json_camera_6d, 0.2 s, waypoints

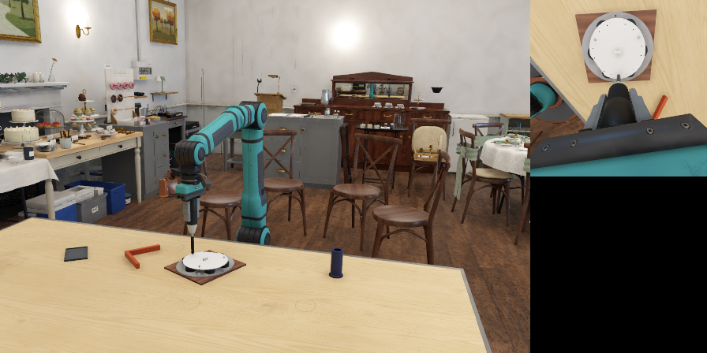R -256 139 1593, -1 97 22, -50 19 -85, 38. Base. Camera 671, 2 -97 -23
{"arm": {"position": [-0.256, 0.139, 1.593], "rotation": [0.867, 0.121, -0.484, -0.499, 0.187, -0.846], "gripper": 0.038}, "base": [0.000, 0.000, 0.000]}

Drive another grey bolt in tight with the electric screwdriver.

{"arm": {"position": [-0.256, 0.140, 1.594], "rotation": [0.866, 0.132, -0.482, -0.499, 0.191, -0.845], "gripper": 0.028}, "base": [0.000, 0.001, 0.000]}
